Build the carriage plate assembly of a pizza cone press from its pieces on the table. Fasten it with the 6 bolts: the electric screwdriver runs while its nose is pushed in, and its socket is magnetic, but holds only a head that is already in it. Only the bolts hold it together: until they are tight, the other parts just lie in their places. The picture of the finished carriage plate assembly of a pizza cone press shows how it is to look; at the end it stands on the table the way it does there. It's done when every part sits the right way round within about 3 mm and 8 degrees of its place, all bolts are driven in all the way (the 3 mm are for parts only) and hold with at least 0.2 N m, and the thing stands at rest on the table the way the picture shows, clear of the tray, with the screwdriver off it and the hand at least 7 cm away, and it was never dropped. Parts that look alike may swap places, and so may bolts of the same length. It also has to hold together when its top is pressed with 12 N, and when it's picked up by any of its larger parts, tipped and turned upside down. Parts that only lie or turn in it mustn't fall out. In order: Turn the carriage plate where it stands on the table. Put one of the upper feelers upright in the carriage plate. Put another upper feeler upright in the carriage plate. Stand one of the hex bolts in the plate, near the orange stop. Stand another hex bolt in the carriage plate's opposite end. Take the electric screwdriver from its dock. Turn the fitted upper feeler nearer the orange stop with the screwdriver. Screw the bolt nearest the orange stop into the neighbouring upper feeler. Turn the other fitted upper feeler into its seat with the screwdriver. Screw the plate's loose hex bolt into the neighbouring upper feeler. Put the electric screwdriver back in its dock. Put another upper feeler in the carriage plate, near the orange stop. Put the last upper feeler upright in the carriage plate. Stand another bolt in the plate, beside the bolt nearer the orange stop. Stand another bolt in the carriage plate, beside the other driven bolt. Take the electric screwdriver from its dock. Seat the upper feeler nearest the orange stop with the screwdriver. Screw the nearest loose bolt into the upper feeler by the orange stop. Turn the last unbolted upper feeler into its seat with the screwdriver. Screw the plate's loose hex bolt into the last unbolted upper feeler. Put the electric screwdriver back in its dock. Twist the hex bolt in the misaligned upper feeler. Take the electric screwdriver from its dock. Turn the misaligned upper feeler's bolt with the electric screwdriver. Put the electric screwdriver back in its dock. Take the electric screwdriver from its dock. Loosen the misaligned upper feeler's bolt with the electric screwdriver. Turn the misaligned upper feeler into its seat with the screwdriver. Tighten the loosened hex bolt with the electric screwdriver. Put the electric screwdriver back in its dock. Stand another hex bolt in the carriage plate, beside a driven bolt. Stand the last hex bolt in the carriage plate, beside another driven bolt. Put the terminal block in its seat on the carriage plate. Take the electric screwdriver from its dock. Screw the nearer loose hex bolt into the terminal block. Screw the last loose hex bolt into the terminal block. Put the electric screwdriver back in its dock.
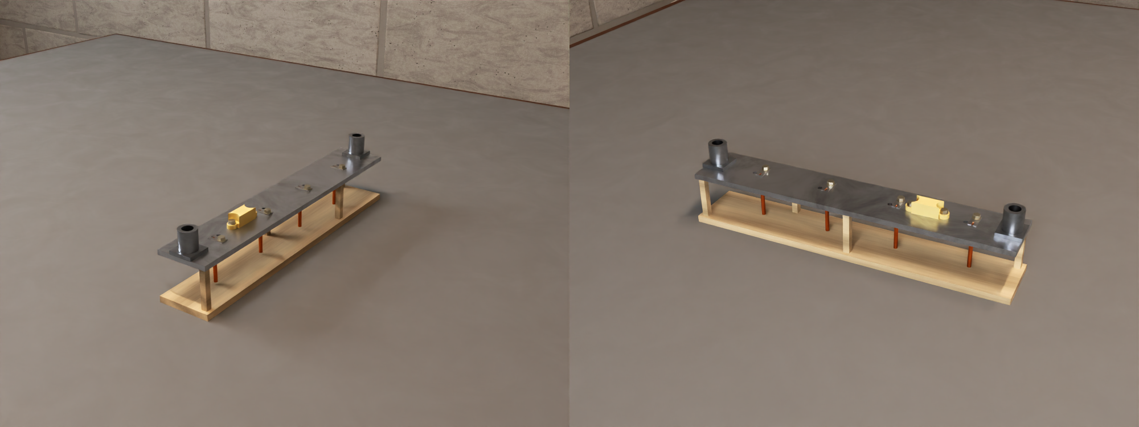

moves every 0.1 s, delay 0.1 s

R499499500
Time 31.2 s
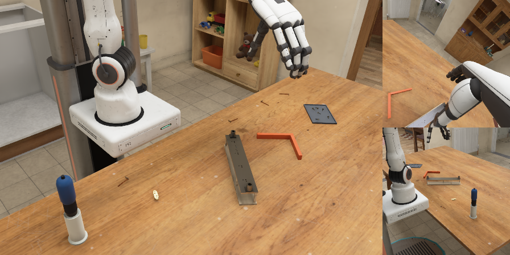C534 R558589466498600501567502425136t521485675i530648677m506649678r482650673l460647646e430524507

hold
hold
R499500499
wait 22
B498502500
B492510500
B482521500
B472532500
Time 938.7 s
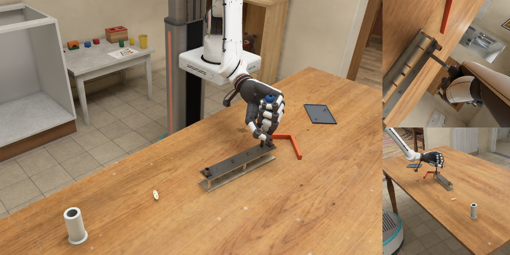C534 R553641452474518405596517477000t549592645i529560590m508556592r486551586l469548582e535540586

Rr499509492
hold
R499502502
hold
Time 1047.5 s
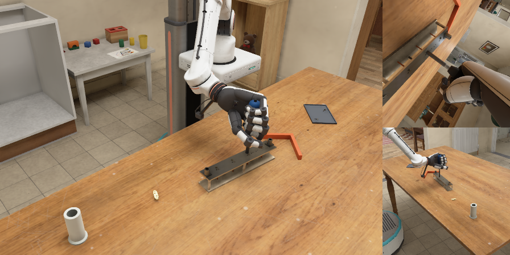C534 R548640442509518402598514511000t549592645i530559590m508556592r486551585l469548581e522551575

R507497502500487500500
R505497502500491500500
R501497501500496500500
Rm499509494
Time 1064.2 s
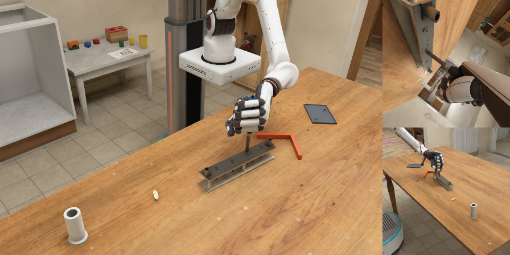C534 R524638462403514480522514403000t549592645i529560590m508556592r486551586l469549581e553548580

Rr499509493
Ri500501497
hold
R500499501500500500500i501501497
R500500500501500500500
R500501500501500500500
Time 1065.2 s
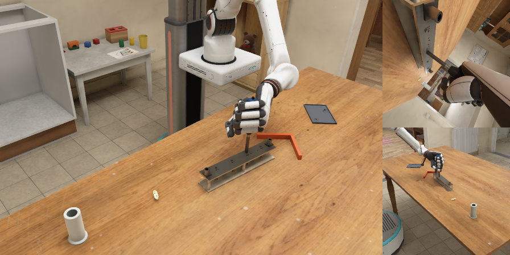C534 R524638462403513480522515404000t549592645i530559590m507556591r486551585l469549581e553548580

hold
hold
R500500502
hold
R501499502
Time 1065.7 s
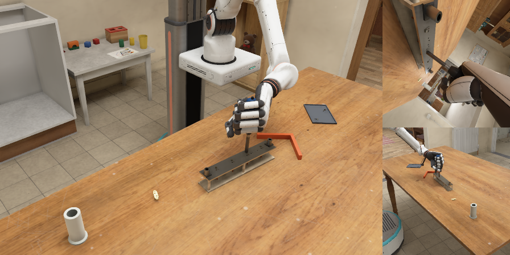C534 R523639462403514480522515404000t549592645i530559590m507556591r486551585l469549581e553548580

R501499501
R500499500i499502497m500510494
hold
R499499501
R499499502
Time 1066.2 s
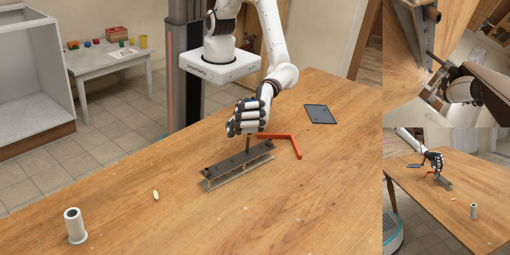C534 R524639462403514480522515404000t549592645i529560590m508556592r486551585l469549581e553548580

hold
hold
Ri501502497
hold
hold
Rr498509493
hold
hold
hold
Rl500507492
hold
Rr499509493
hold
hold
Ri500501497
Rm500509494
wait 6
Ri499502497
hold
hold
hold
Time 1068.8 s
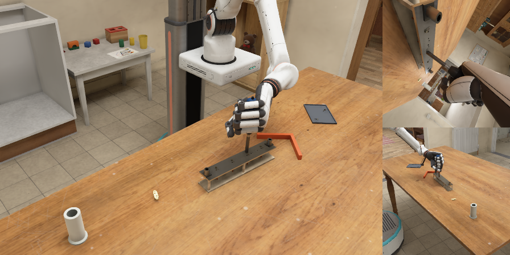C534 R524639462403514480522515404000t549592645i529560590m508556592r486551585l469549581e553548580

hold
Ri500501497
hold
Ri501501497
hold
Rr499510494
R500499500500499500500
R500499496500493500500
R501499492499486500500
R502499491499482500500i500502497
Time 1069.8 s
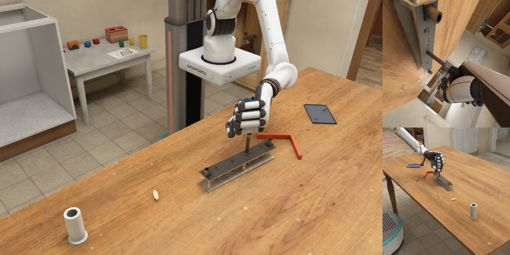C534 R524639461404514476526515405000t549592645i529559590m508556592r486551585l469549581e552547580

R503499491500481500500
R503499491500481500500m499509493r499509493
R503499491500481499500
R504499491500481499500
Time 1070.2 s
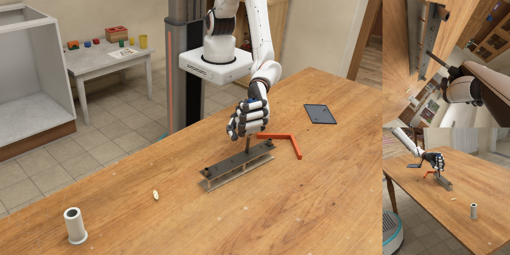C534 R526639455414513451550515415000t549592645i529560590m508556592r486551585l469549581e547544583

R505499492500481500500
R503499496500487500500l499507491
hold
hold
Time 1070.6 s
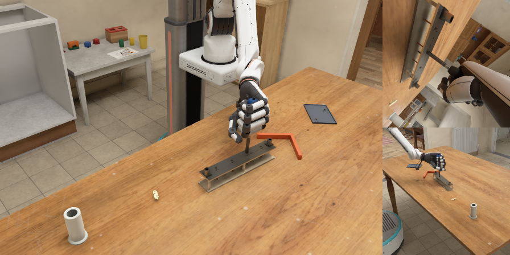C534 R529639451427513433569515429000t549592645i529560590m507556591r486551585l469549581e541542585

hold
hold
R500499501m500510494
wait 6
Rl500507492
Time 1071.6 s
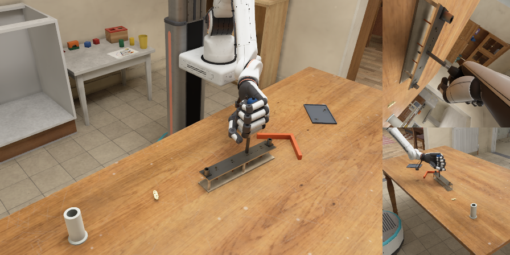C534 R529639451428513432569514429000t549592645i529560590m508556592r486551585l469549581e541542585

hold
hold
Ri499501497
hold
hold
Ri500501497m500509494
hold
hold
hold
Rr498509493
Rl499507492
hold
hold
Ri501501497
hold
Rr499509493
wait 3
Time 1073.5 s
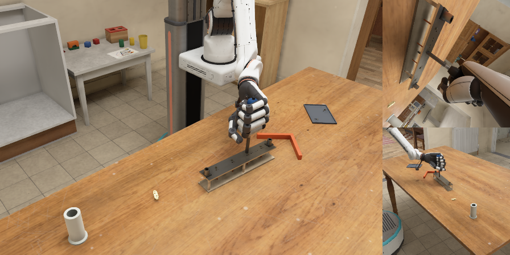C534 R529639451428513432569514429000t549592645i530559590m508556592r486551585l469549581e541542585

Ri500501497
hold
hold
hold
Rl500507491
Ri499501497
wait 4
Rm499509493
hold
hold
R500499500500498500500i500501497r499510494
R503499497500491500500
R505499494500484500500i501502497l500507492
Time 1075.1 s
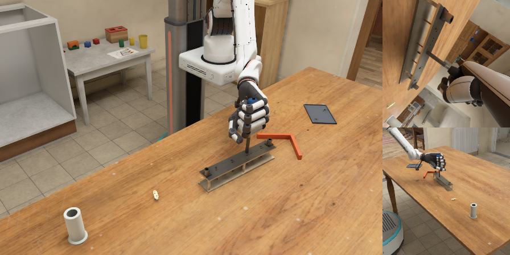C534 R530639450430513430571514431000t549592645i529559590m507556591r486551585l469549581e541542585

R507499493500482500500m500510494
R507499493500481500500
R508499494500481500500
R508499495500481500500
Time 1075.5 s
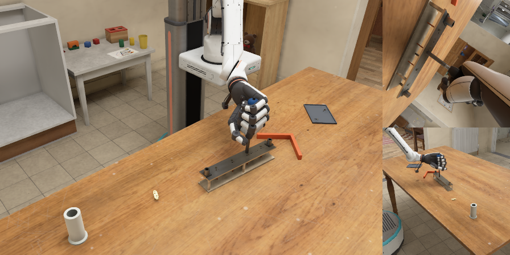C534 R534639447450513414587515452000t549592645i530560590m508556592r486551585l469549581e535542584

R509499495500480500500l499507492
R508499496500482499500r499509493
R504499498500489499500
hold
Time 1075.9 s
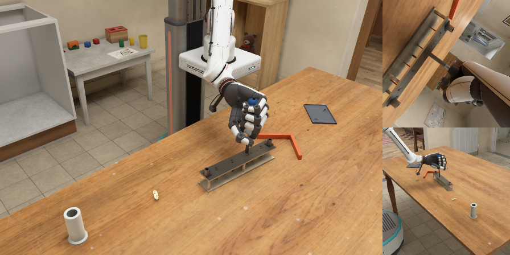C534 R539639444473513405596514475000t549592645i530560590m508556592r486551585l469549581e529544582

Ri500501497
hold
hold
hold
Ri499501497
hold
hold
hold
Rl500507491
Ri500501497
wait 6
Ri501501497
Rr498509493
hold
hold
hold
Ri500501497
Rr499509493
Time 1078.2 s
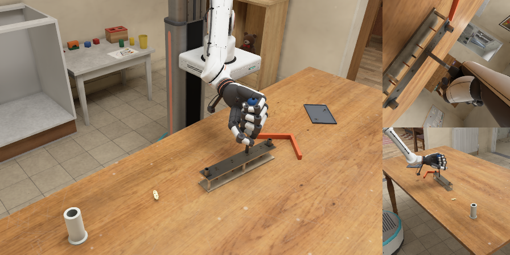C534 R539639444475513404596514477000t549592645i530559590m508556592r486551585l469549581e528544582

hold
Rm500509493
Ri499501497
hold
R500499501l499507492
hold
hold
hold
Rm500510494
hold
hold
Ri500502497
hold
hold
Ri501501497
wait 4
Rl500507492
hold
hold
hold
Ri499502498m499510494
hold
hold
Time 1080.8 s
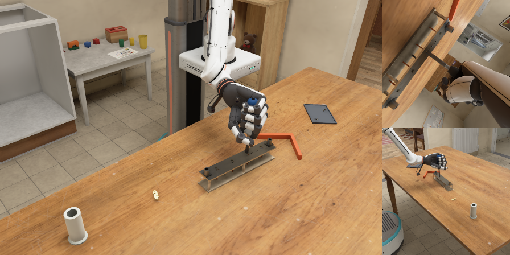C534 R539639444475514404596514477000t549592645i529560590m508556592r486551585l469549581e528544582

hold
Rr499509494
hold
Rm500509494
hold
Ri501501497
R500497501
R501495501
R501492502l499507491
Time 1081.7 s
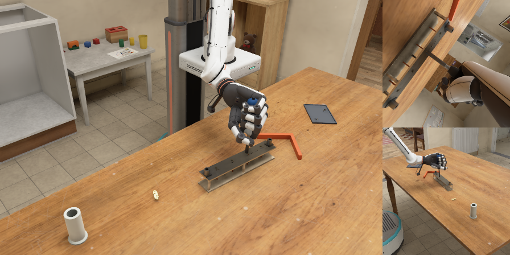C534 R539639444475514404596514477000t549592645i530560590m508556592r486551585l469549581e528544582

R501492502500500501500
R500493502r499509493
R500494501
R500496501
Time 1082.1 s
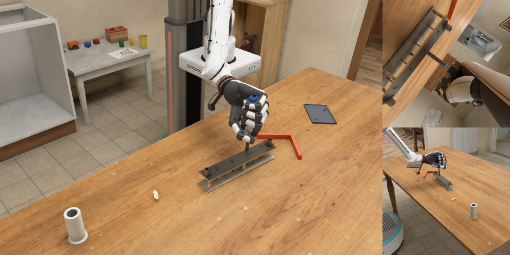C534 R539636444475512404596515477000t549592645i530560590m508556592r486551585l469549581e529543583

R500498501501500500500
Ri499501497m500509493
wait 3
Rr498509493l500507491
hold
hold
Ri500501497
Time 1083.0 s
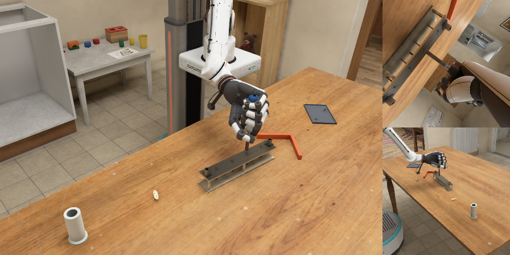C534 R539636444475513404596515477000t549592645i529559590m507556592r486551585l469549581e529543583

Rm499510494
hold
Ri501502497
hold
hold
hold
Rr499510494l499507492
Rm500510494
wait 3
Ri500502497r499509493
Rl500507491
hold
hold
Ri499501497
hold
hold
Rm500509494
R501496502
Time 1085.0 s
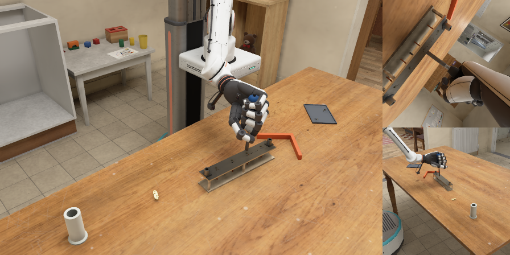C534 R539636444475513404596515477000t549592645i529560590m508556592r486551585l469549581e529543583

R501490502
R501485501i500501497
R500484501
R500486501
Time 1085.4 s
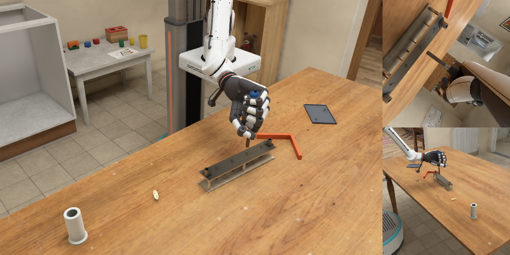C534 R540633444475512404596515477000t549592645i529560590m508556592r486551585l469549581e529541585

R499491501
Ri501502497
hold
hold
hold
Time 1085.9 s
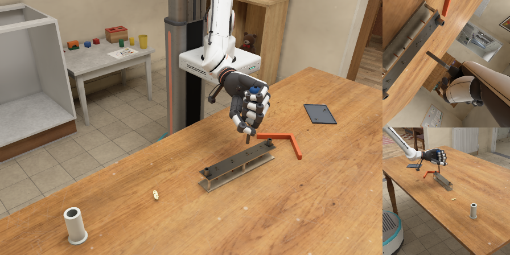C534 R539629444475513404596515477000t549592645i530560590m508556592r486551585l469549581e529540587

B499496500
Rl499507492 B498488500
R499499501 B496478500
B494469500
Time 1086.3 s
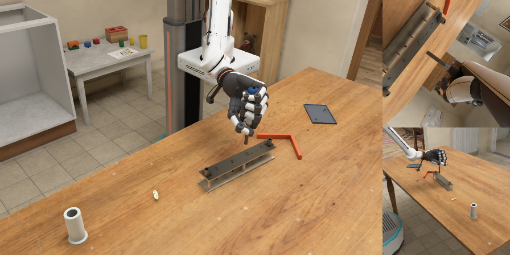C534 R537629443475512404596515477000t549592645i530560590m508556592r486551585l469549581e527540586

Ri500501497 B492461501
B490453501
B489447500
B488441500
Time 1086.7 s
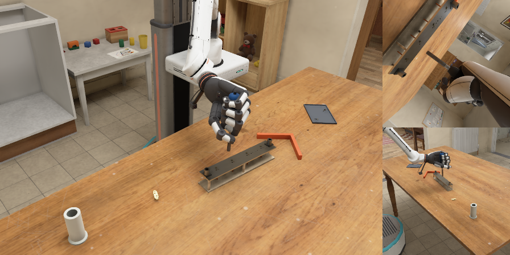C534 R521629433475512404596515477000t549592645i530560590m508556592r486551585l469549581e513540577

B488438501
Ri499501497 B487435501
B487434500
B486434500
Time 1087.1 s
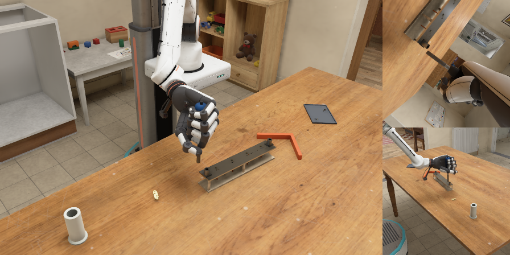C534 R497629418475513404596515477000t549592645i529559590m508556592r486551585l469549581e489540563

B487436501
Rm499509493l500507491 B488440501
B489446501
B490452500
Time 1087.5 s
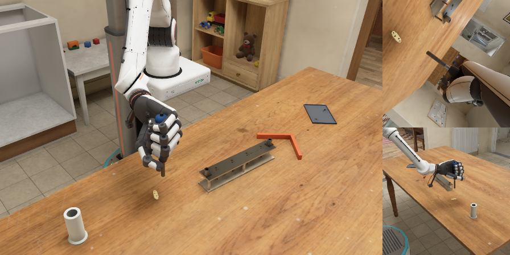C534 R473629403476513404596515477000t549592645i529559590m508556591r486551585l469549581e465540548

Ri500502497 B492458500
Rr498509493 B494466500
B495476500
Ri501502497 B497486500
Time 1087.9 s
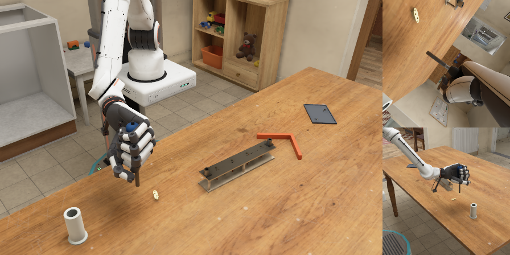C534 R458629394476513404596515478000t549592645i529560590m507556591r486551585l469549581e448540538

Rm500510494
hold
hold
Rr499509493
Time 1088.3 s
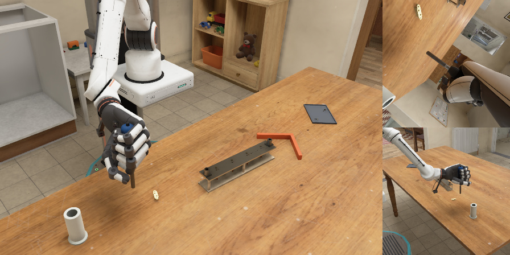C534 R457629393476513404596515478000t549592645i530560590m508556592r486551585l469549581e445540536

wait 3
Rl499507492
hold
Ri500502497
hold
Rl500507492
R500496501
R500492501
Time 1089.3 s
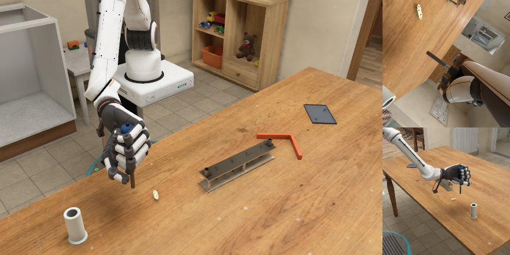C534 R457629393475513404596515477000t549592645i529560590m508556592r486551585l469549581e445540536

R497486500501501500500
R492480497501502500500
R481484490501505499500
R469492483501509499500i499502497r499509494
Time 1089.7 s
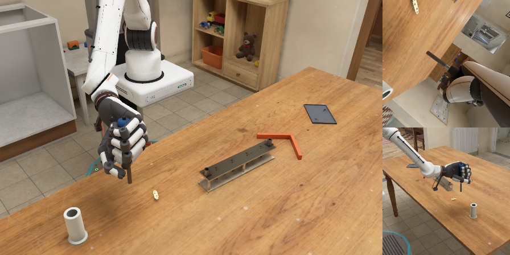C534 R454623392473512404596515475000t549592645i529560590m508556592r486551585l469549581e445538538

R461498480501511500500
R459499481501511500500
R460499481501511500500
R462499481501510500500i500501497
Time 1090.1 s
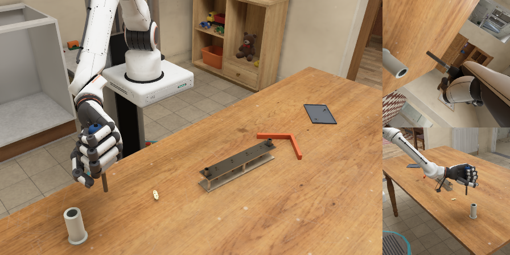C534 R436623382459513410591515461000t549592645i529560590m508556592r486551585l469549581e443541535

R464498483500510499500m500509494
R467499486500509499500i501501497
R474500490501507500500
R480501494500505500500
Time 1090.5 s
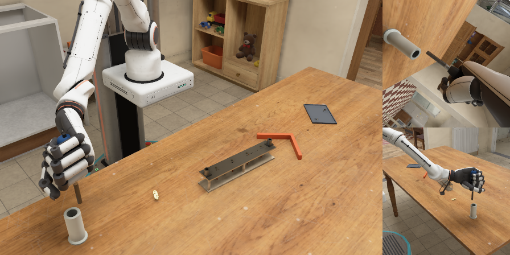C534 R420623374447514416584515449000t549592645i529560590m508556592r486551585l469549581e440546529

R489502498r499509493
R496503501
hold
R501500502
